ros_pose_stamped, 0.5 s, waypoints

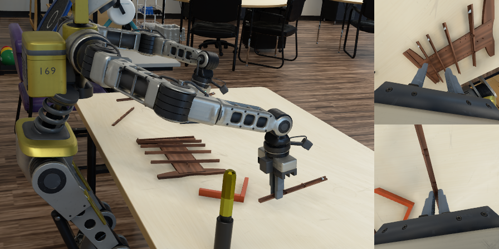R 477 -502 832, 14 1 -99, 10 -100 1, 9. L 417 -4 874, -24 0 -97, -71 -68 18, 44. Base. Camera -263 -1587 1481, 37 86 -34, 93 -37 7
right_pose: {position: {x: 0.4766, y: -0.5020, z: 0.8318}, orientation: {x: 0.996, y: 0.049, z: 0.072, w: 0.000}}
right_gripper: {position: 0.0094}
left_pose: {position: {x: 0.4174, y: -0.0038, z: 0.8744}, orientation: {x: 0.910, y: -0.398, z: -0.110, w: 0.050}}
left_gripper: {position: 0.0436}
base: {forward: 0.0000, left: 0.0000, turn_left: 0.000}

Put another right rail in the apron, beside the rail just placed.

right_pose: {position: {x: 0.4738, y: -0.3961, z: 0.8500}, orientation: {x: 0.956, y: 0.227, z: 0.179, w: 0.039}}
right_gripper: {position: 0.0000}
left_pose: {position: {x: 0.4835, y: 0.1127, z: 0.9052}, orientation: {x: 0.742, y: -0.629, z: -0.175, w: 0.148}}
